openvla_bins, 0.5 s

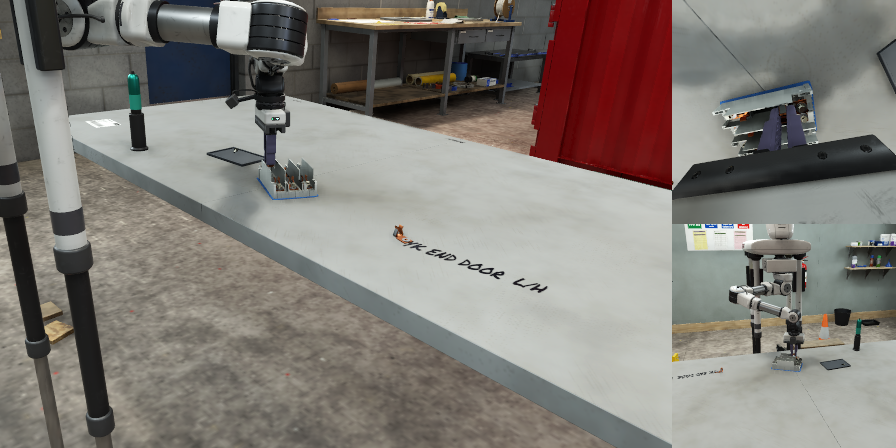R -156 -155 1378, -4 92 38, -33 -37 87, 9. Base. Camera 1210, 4 -92 -38

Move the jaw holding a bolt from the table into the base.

128 133 132 128 127 126 0 128 128 128
